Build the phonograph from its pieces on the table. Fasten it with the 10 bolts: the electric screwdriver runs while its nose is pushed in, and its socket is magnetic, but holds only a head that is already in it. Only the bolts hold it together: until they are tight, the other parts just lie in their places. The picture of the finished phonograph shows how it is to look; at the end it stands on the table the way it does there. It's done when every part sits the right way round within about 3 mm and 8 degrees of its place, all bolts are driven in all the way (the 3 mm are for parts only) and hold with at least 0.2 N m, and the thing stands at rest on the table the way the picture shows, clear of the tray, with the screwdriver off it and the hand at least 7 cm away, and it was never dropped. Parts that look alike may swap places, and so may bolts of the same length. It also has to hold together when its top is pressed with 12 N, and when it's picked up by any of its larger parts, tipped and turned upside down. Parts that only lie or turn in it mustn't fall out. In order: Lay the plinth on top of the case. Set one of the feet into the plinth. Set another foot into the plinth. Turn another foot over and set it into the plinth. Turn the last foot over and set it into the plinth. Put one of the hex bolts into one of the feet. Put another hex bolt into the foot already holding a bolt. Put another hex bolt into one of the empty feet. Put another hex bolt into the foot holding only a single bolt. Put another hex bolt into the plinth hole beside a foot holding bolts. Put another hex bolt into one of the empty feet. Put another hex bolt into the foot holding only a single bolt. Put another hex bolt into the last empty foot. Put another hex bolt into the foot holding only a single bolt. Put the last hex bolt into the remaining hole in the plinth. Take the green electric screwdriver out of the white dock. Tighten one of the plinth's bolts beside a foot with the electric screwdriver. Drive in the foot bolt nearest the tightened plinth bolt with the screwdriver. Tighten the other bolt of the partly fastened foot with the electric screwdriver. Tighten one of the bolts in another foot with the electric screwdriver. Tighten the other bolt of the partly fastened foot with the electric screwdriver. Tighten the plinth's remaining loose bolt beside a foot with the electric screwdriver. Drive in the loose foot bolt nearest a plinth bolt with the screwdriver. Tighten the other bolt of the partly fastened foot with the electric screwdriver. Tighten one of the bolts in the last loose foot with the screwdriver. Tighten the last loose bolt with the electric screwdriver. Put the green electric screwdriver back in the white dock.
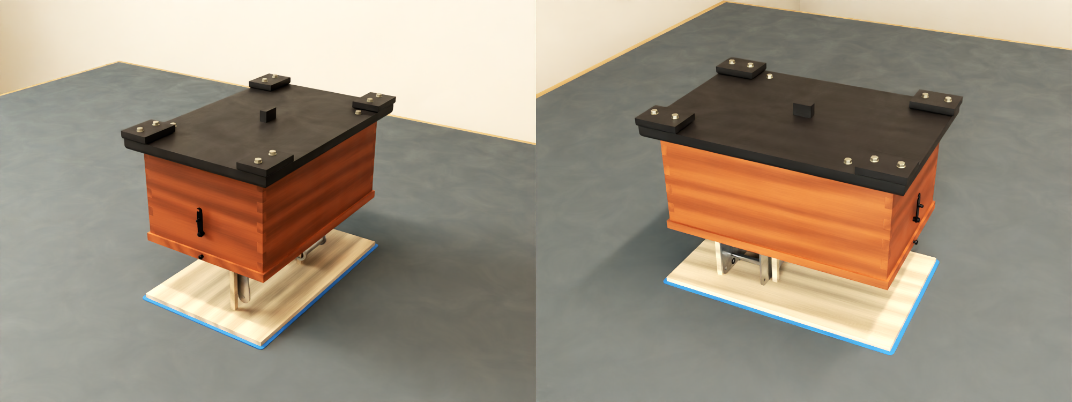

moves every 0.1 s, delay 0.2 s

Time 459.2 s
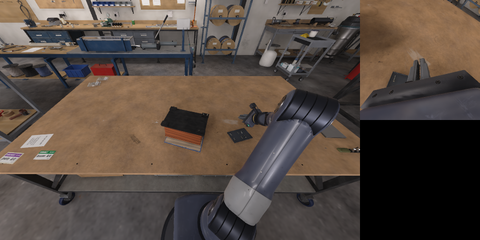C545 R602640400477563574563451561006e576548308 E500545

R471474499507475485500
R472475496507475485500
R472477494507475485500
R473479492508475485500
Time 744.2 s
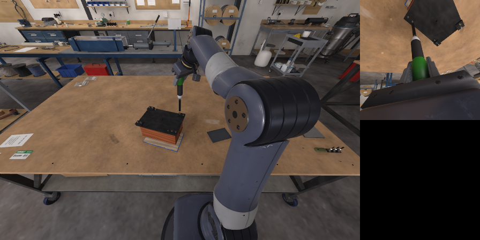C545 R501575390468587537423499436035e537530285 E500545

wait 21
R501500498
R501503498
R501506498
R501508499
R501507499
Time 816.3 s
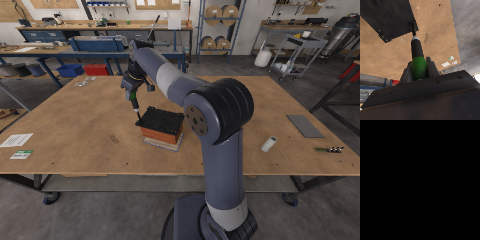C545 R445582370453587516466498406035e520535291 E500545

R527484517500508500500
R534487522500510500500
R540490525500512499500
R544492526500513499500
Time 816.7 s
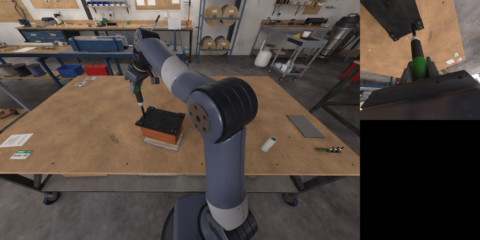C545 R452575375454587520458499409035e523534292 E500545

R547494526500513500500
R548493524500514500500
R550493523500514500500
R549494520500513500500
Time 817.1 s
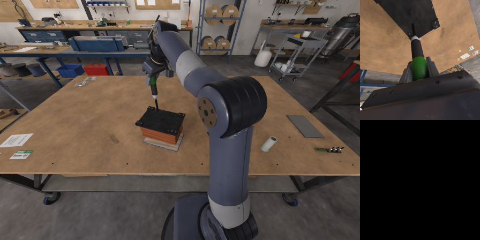C545 R471572387460587528442499419035e527534294 E500545

R551495519500514499500
R552495517500514499500
R553495514500514500500
R553495512500514500500
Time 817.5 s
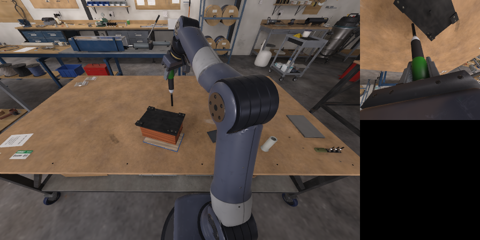C545 R493570397467587535426499433035e533534295 E500545

R553496510500514500500
R553497509500514500500
R554498506500514500500
R553500504500514499500
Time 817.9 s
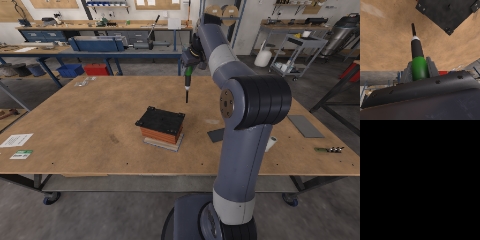C545 R515568403475588541413499450035e538534296 E500545

R553500502501514499500
R553501500501514500500
R552502497500513500500
R553504495500513500500
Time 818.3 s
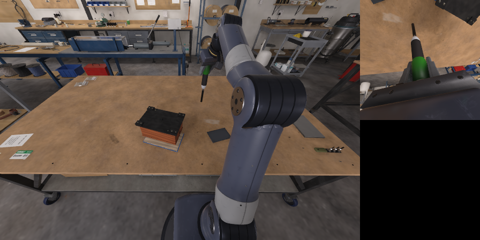C545 R539569405485587546405499470035e544534295 E500545

R553504493500514500500
R553504491500514500500
R553504488500514500500
R552505486500514499500
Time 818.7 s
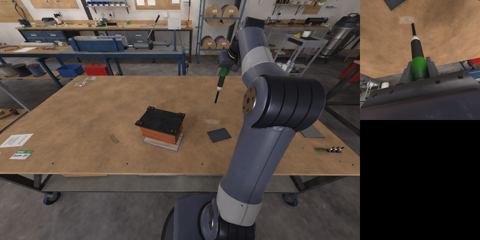C545 R562571404494587548401499490035e549533294 E500545

R550507484500513499500
R549507482500513500500
R548507480500513500500
R549507479500514500500
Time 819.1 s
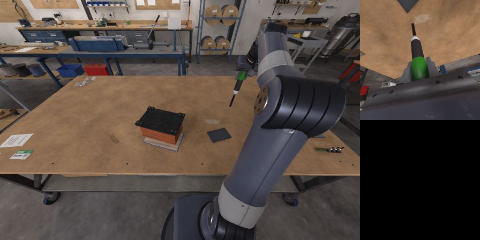C545 R585574398504587549401499511035e554533291 E500545

R548509477500513500500
R547510475500513499500
R545510473500513499500
R543511471500513499500
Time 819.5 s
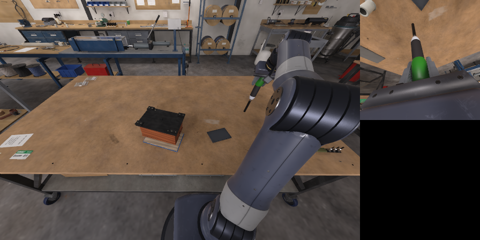C545 R607578390514587547405498531035e558532288 E500545

R542512469500513500500
R538512468500512500500
R538514465500513499500
R533515466500512499500
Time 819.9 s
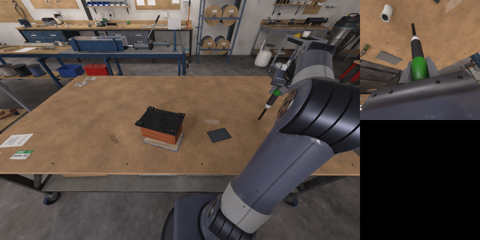C545 R626583377523587543413499549035e561532285 E500545

R526516470500510500500
R519515476500507500500
R514514483500505499500
R508511490500504499500
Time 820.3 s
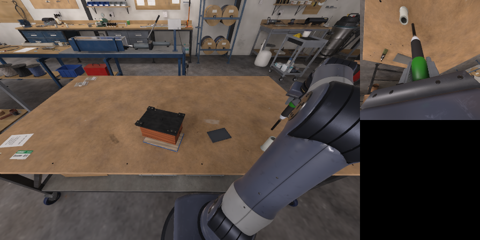C545 R641591363531587539423499564035e564531281 E500545

R503508495500502500500
R500504498
hold
hold
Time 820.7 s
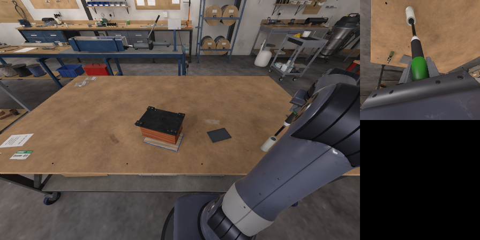C545 R646596358534586537427499568035e564531280 E500545

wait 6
R500499499
hold
hold
hold
hold
hold
R500501499
R500504499
R500511499
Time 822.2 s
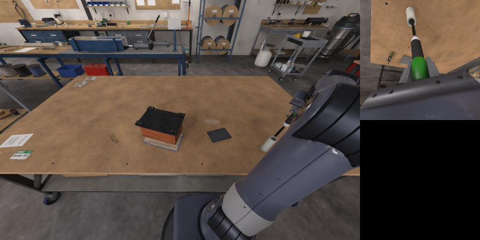C545 R646597358534587537426499568035e565531280 E500545

R501518499
R501523498
R501525498
R500527498
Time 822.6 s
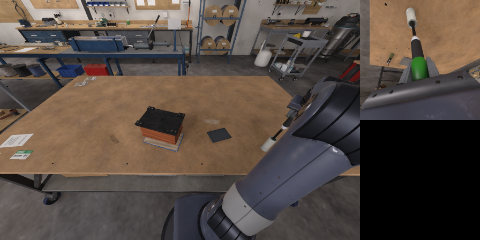C545 R646604358534587537426499568035e566532281 E500545

R500528498
R500526499
R500523499
R499518499
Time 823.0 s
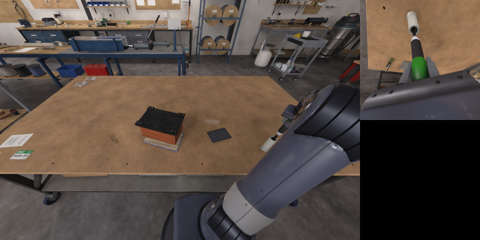C545 R647616357534586537426499568035e568533283 E500545

R499511499
R499505499
hold
hold
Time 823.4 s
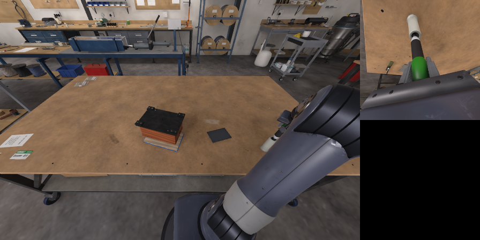C545 R647624357534587537427499568035e571535285 E500545

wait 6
R500500500
R500502500
R499504499
R499504499
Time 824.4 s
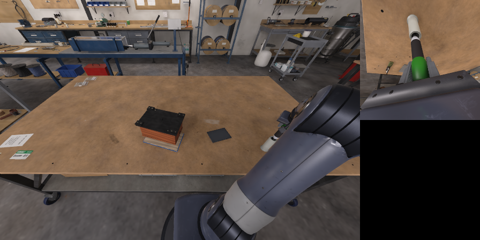C545 R647624357534587537427499568035e571535285 E500545

R499503499
R500503499
R500504500
R500504500
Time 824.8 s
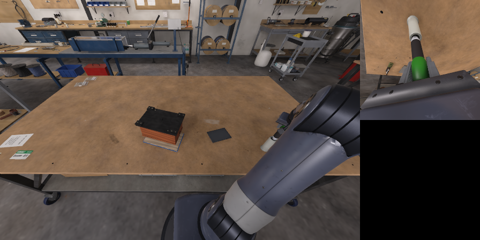C545 R647626357534587537427499568035e571535286 E500545

R500504499
R500498499500500500500
hold
hold
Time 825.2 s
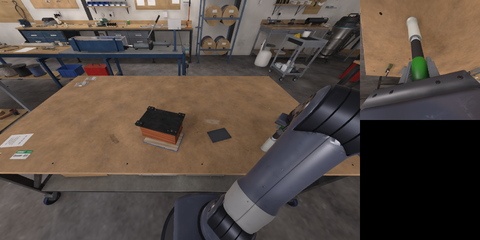C545 R647628357533587537427499568035e572536286 E500545

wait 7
R500501500
R500503500
R500504499
R500498499500500500500
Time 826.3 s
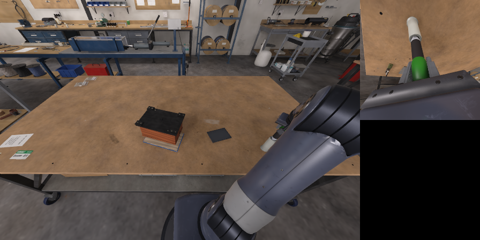C545 R647628357533587537427499568035e572536286 E500545

hold
hold
hold
hold
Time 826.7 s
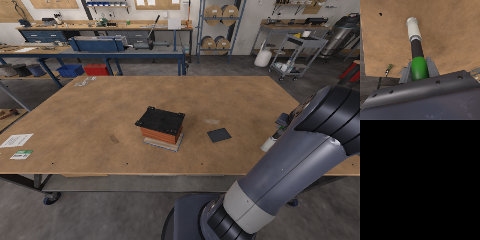C545 R647628357532587537427498568035e572536286 E500545

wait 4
R500500500500500500519
hold
R499500499
hold
hold
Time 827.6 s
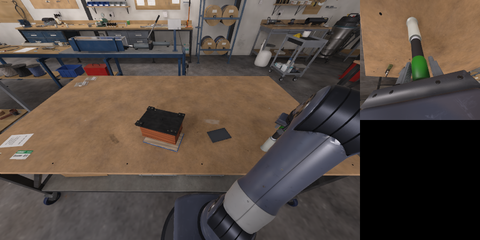C545 R647628358532587537427498568050e573536287 E500545

hold
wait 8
R499496499
R498492498
R496485495
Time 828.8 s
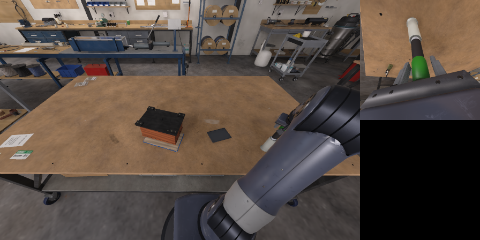C545 R646628357532587537427498568054e572536286 E500545

R495478494
R494474493
R493473492
R493474492
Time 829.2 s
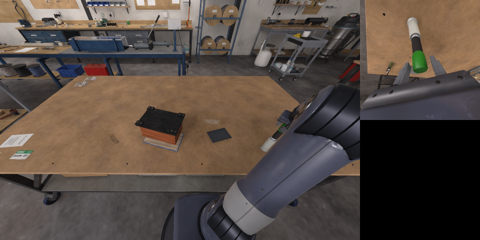C545 R645621356532587537427498568054e569534284 E500545

R493474492
R494479494
R496486496
R498492498
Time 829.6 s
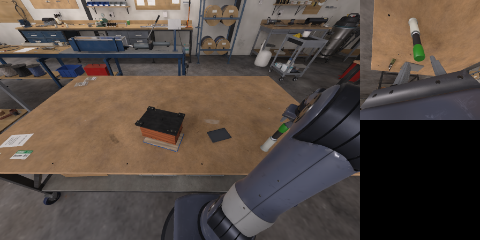C545 R642609352532587537427498568054e563531278 E500545

hold
hold
hold
hold
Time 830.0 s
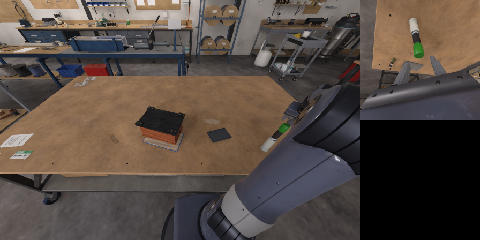C545 R641606352532587537427498568054e562530276 E500545

hold
hold
hold
hold
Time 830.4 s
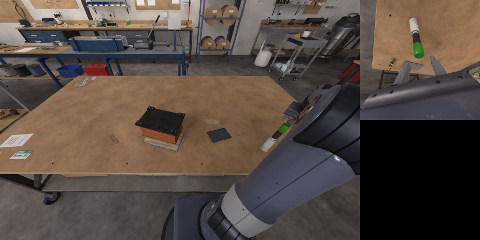C545 R641606352532587537427498568054e562530276 E500545

hold
hold
hold
hold
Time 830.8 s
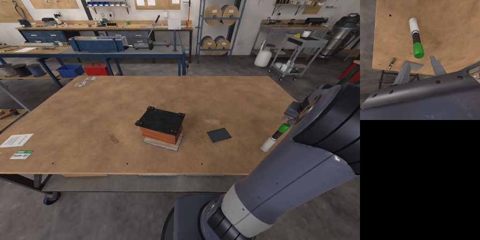C545 R641607352532587537427498568054e562530276 E500545

done
